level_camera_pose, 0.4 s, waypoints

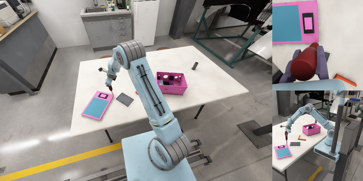R -229 613 590, -41 91 10, 13 -5 99, 34. Base. Camera 1566, 0 78 63, 100 0 0
R443653397459591510513495599034 B500500500

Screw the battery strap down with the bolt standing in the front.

R441653397459591497483495599025
